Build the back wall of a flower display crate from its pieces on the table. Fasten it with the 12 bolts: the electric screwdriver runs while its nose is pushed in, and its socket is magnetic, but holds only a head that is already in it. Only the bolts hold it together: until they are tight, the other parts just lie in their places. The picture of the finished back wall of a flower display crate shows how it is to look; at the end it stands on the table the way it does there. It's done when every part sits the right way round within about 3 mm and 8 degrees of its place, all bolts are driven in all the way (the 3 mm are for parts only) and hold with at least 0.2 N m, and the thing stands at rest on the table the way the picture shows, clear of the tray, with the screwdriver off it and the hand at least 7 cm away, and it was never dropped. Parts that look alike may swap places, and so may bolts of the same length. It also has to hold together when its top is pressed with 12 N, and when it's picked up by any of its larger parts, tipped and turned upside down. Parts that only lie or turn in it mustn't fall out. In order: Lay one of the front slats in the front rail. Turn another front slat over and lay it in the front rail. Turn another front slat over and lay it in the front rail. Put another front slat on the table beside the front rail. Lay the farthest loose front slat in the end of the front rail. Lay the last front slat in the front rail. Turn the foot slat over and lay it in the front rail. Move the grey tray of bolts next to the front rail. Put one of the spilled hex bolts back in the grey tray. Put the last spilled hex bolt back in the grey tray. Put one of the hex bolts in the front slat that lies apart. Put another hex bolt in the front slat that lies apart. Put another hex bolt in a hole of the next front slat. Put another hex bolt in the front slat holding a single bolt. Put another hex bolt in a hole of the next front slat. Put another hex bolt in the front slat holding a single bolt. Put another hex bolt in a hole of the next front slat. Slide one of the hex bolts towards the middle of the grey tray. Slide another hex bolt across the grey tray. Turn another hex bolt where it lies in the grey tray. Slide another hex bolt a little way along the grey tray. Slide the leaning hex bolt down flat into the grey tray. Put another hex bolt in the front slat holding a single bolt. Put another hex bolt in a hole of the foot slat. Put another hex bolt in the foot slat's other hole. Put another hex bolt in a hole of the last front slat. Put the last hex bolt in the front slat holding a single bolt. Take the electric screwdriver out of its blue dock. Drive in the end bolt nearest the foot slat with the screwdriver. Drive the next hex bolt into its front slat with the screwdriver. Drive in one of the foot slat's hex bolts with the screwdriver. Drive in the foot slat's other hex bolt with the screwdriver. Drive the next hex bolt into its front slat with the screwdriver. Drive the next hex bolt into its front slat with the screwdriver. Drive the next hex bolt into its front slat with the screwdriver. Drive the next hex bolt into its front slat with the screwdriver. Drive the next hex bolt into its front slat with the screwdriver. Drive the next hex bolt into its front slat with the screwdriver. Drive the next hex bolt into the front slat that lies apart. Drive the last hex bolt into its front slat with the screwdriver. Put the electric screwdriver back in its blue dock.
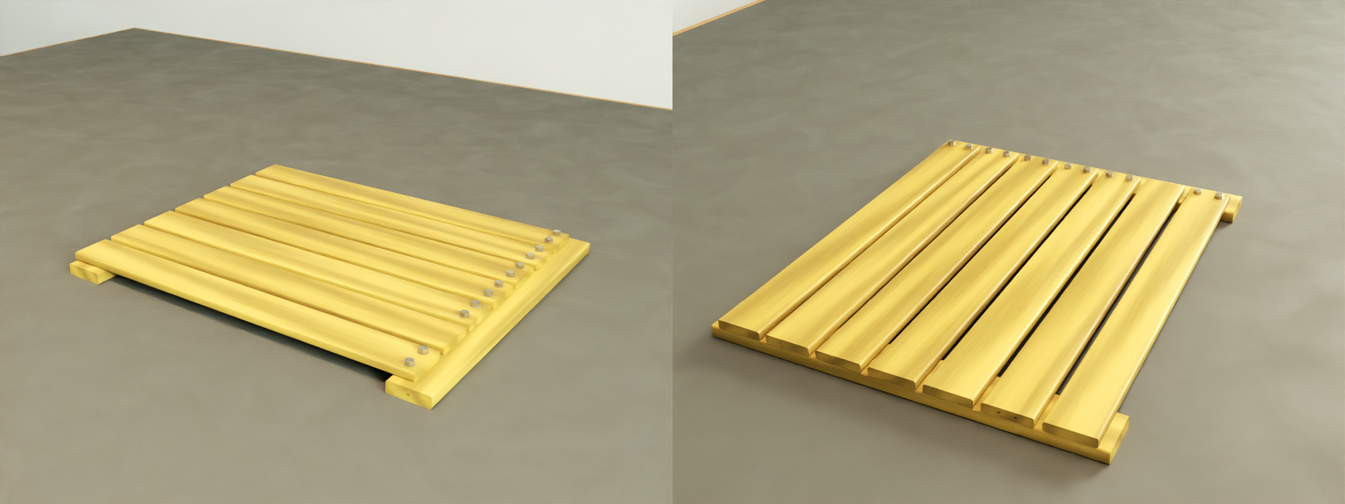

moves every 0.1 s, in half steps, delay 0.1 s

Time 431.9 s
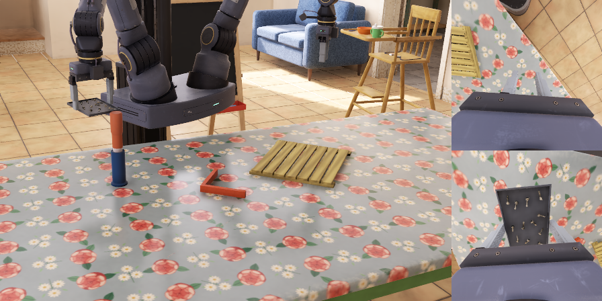C521 R409618648500600501578499562096e405517714 L593609776500600500535500594037e529519809

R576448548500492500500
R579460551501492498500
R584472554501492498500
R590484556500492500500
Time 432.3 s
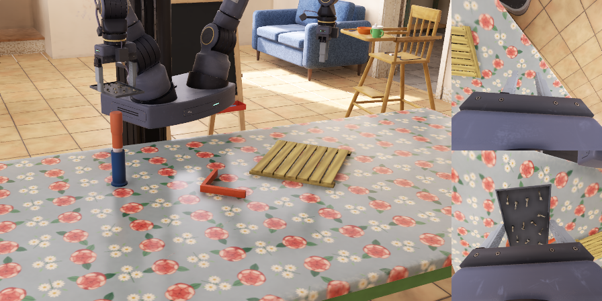C521 R425608658500600500575500566096e396519723 L593609776500600500535500594037e529519809

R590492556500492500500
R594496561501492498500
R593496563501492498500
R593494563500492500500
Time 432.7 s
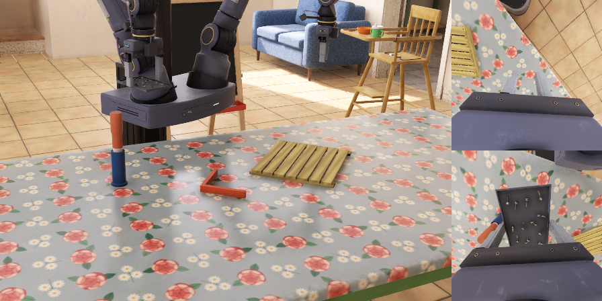C521 R444607669500600500571500570096e394520722 L593609776500600500535500594037e529519809

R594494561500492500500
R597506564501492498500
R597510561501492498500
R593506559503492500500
